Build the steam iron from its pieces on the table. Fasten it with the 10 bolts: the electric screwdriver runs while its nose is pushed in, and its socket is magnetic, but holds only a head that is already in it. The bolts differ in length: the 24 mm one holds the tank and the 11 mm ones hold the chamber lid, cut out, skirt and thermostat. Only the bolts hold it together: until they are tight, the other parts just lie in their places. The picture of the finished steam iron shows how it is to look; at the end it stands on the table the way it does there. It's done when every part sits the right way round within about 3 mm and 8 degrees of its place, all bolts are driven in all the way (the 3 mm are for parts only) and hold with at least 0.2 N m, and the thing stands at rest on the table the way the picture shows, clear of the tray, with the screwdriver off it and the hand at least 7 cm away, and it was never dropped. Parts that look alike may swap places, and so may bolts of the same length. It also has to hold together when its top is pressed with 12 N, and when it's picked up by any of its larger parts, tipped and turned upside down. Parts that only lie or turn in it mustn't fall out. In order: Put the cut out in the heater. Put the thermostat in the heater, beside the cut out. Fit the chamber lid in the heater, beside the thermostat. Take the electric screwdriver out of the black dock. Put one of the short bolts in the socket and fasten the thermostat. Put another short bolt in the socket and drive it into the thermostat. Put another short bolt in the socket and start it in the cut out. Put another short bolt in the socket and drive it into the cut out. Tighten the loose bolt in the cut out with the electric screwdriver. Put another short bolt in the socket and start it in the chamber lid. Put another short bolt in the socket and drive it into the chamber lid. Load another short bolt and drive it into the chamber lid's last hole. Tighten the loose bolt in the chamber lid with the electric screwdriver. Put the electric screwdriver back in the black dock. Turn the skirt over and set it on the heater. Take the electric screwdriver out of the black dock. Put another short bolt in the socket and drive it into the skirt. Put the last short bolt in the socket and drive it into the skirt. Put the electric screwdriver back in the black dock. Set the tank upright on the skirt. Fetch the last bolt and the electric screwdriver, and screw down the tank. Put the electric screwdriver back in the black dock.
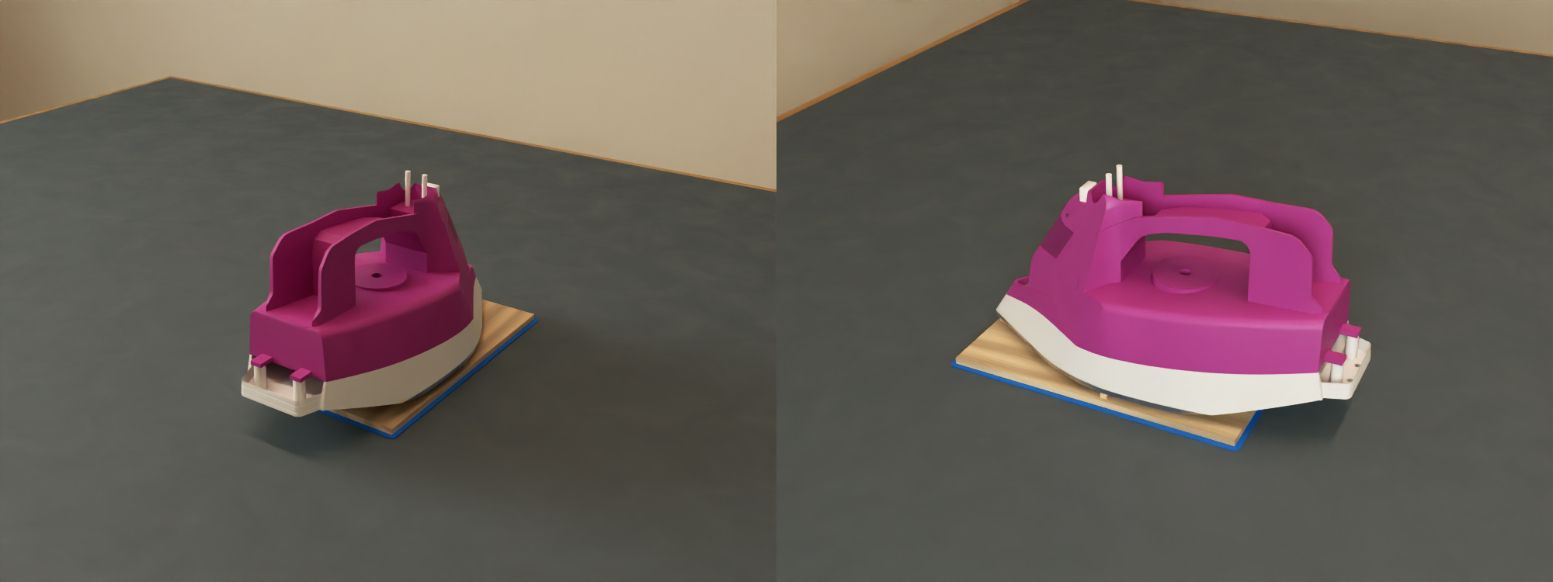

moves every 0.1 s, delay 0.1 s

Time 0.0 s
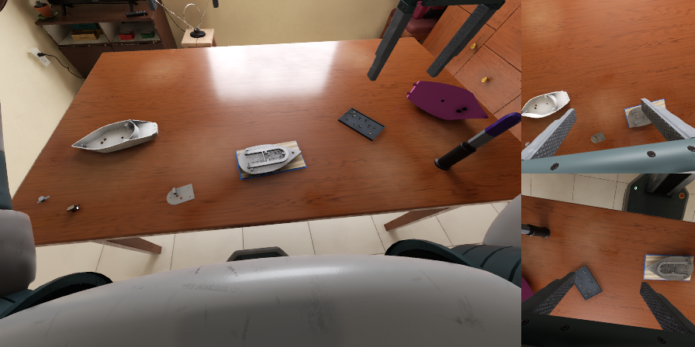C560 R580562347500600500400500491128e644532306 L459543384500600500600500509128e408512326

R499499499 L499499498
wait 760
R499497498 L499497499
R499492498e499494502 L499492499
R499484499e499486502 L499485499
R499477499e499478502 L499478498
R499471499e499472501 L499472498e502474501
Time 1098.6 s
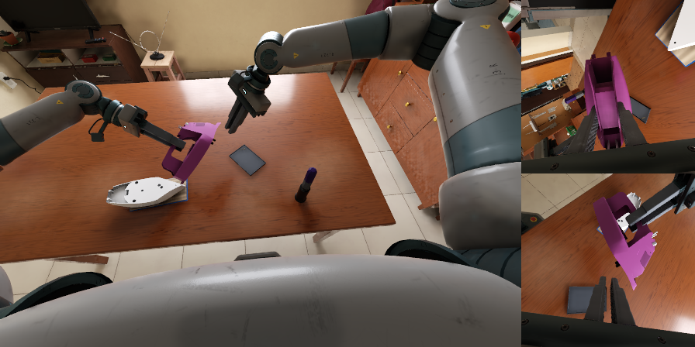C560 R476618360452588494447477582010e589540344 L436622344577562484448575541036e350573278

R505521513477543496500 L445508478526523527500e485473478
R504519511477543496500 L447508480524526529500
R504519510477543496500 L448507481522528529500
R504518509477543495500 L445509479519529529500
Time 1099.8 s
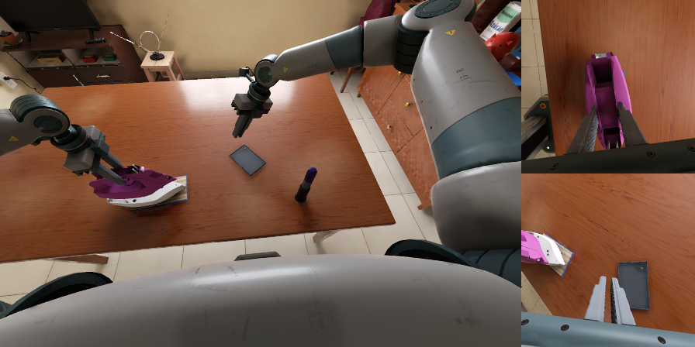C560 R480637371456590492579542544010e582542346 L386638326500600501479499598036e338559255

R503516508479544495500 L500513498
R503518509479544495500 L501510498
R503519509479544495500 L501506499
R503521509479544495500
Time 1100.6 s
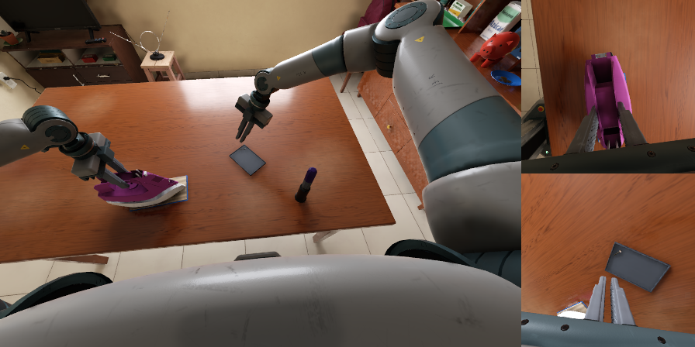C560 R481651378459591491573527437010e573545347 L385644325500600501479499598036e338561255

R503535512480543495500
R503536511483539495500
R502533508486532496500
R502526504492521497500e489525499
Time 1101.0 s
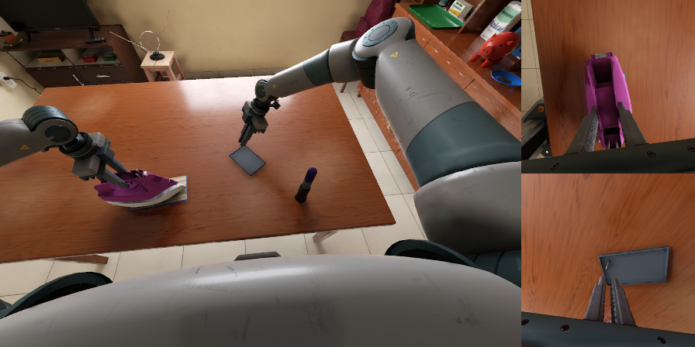C560 R482663382460591490535505406010e567551348 L385644325500600501479499598036e339561255

R501520501
R501514500
R501509500500501500500
R501504499
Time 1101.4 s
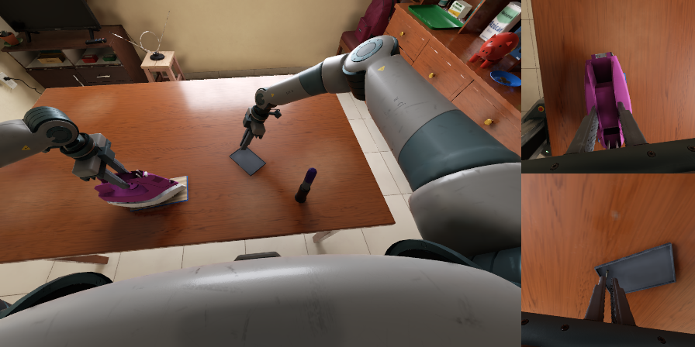C560 R482671383460591490522499402010e564558347 L385644325500600501479499598036e339561255

R501501499
hold
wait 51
L502500500
L503502501499500500500
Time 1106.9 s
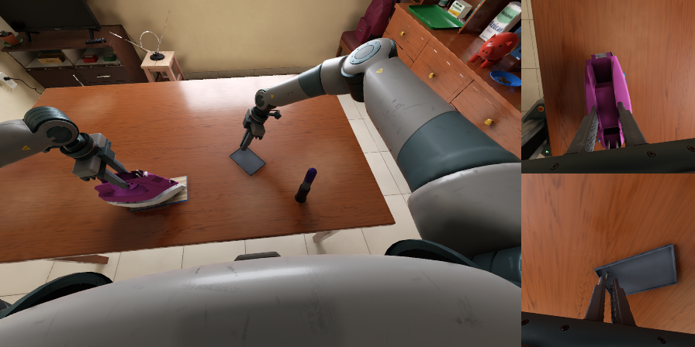C560 R482671383460591490522499402010e564560347 L385644325500600501479499598036e339561255

L503503501
L503503501
L502502500
L501502499
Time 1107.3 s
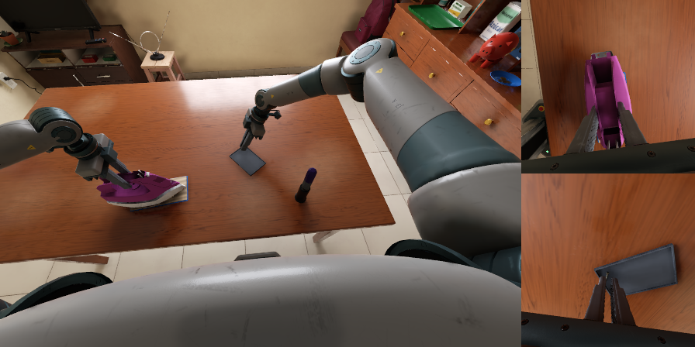C560 R482672383460591490522499402010e564560347 L386646326500600500479500598036e339562256

L501501499
hold
hold
hold
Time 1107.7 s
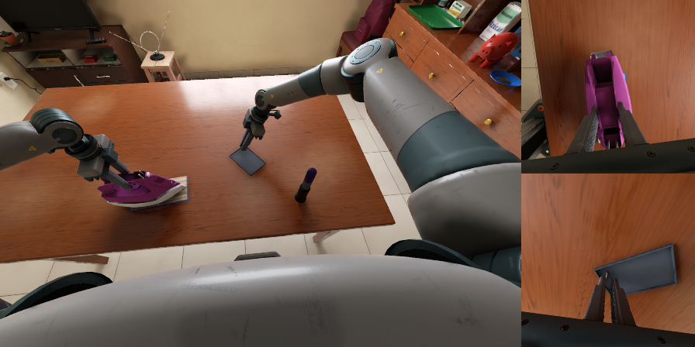C560 R482671383460591490522499402010e564560347 L386647326501600500479500598036e339562256

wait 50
L500499500500499501500
hold
hold
hold
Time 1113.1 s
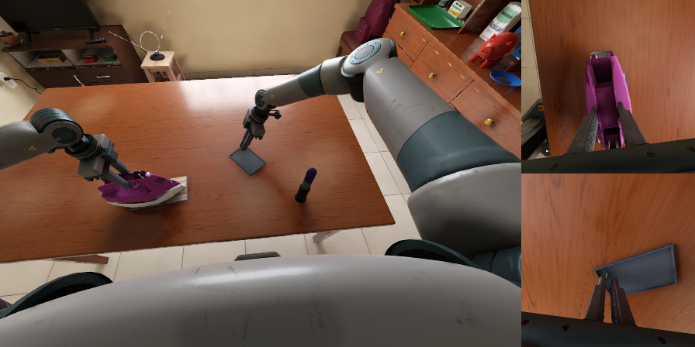C560 R482671383460591490522499402010e564560347 L386647326501600500479500598036e339562256

L500500500
hold
L500500499
hold
L500499498
hold
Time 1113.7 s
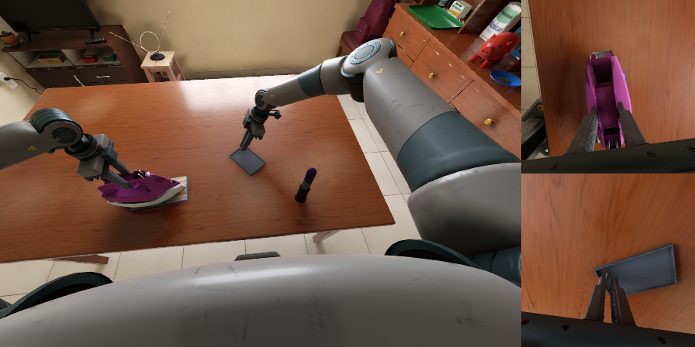C560 R482671383460591490522499402010e564560347 L386647326501600501479500598036e339562256

L501499498
hold
L502500499
hold
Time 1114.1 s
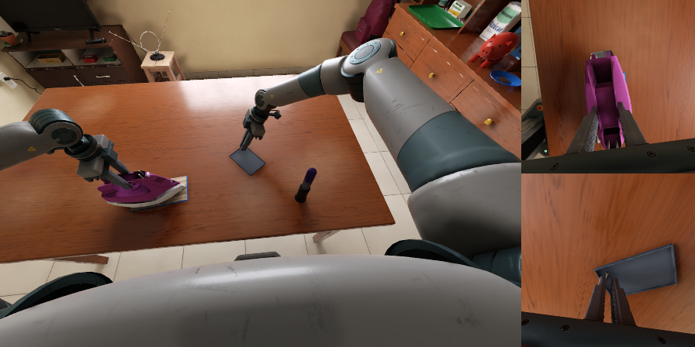C560 R482671383460591490522499402010e564560347 L386647326501600501478499598036e339562256

hold
L502500500
hold
L501500500
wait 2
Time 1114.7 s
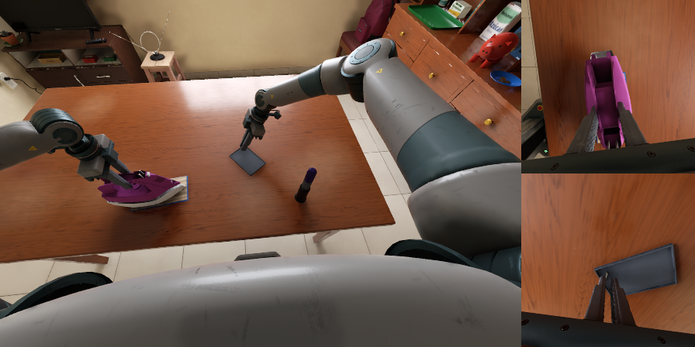C560 R482671383460591490522499402010e564560347 L386647326500600501478500598036e339562256

hold
L501501499
hold
hold
hold
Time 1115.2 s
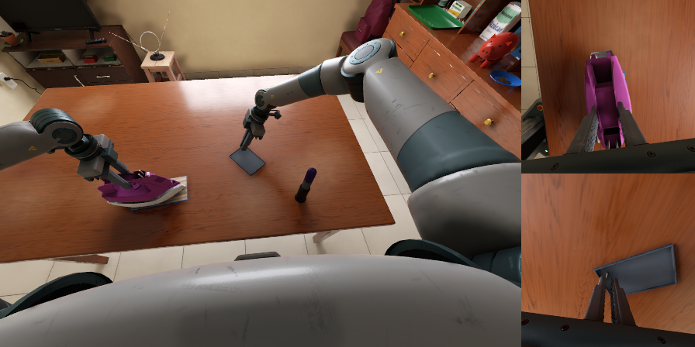C560 R482671383460591490522499402010e564560347 L386647326501600501479499598036e339562256

hold
hold
hold
hold
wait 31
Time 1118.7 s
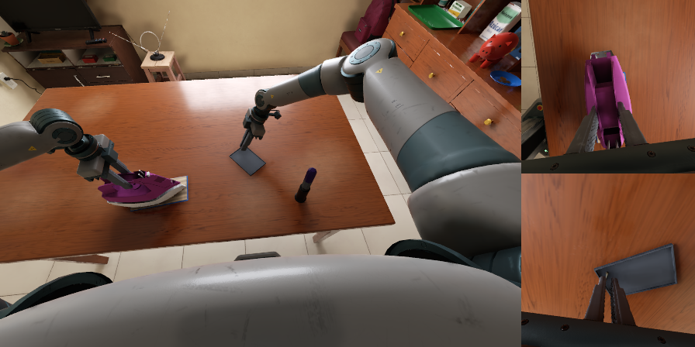C560 R482671383460591490522499402010e564560347 L386647326501600501478499598036e339562256

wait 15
L501500499
L501499499499500502500
hold
L500499499
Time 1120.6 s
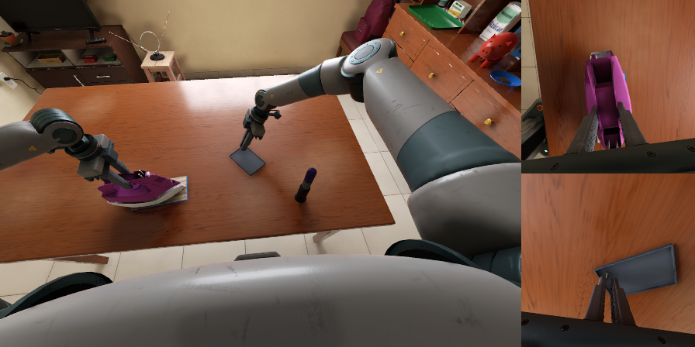C560 R482671383460591490522499402010e564560347 L386647326500600501478500598036e339562256

hold
hold
L500499500
hold
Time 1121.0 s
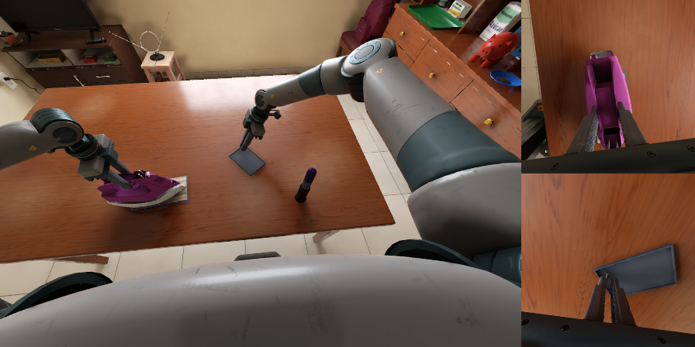C560 R482671383460591490522499402010e564560347 L386647326500600500478500598036e339562256

L500499500
L499499500
L499500499
L499500498500500501500
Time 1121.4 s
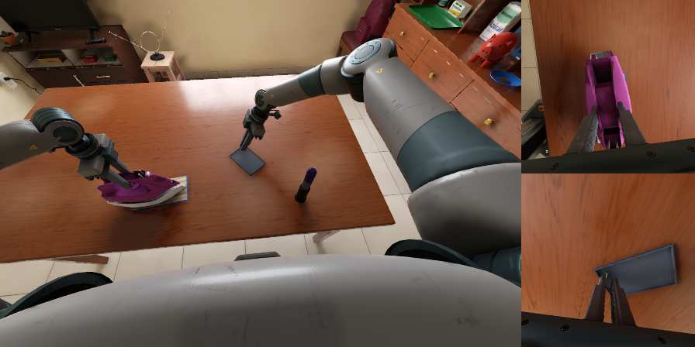C560 R482671383460591490522499402010e564560347 L386647327500600500479500598036e339562257

hold
hold
L501499498
hold
L502499497
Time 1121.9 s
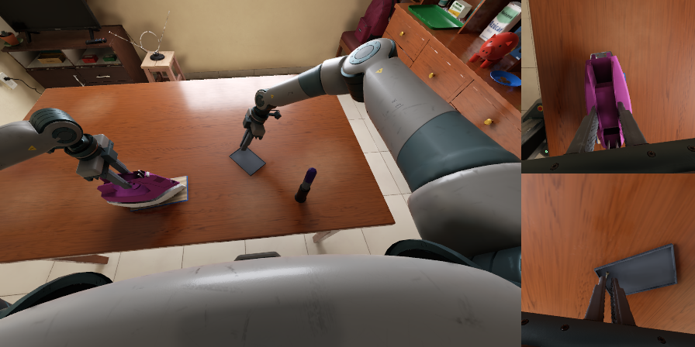C560 R482671383460591490522499402010e564560347 L385647326500600500479500598036e339562256

hold
L503499498
hold
L503499500
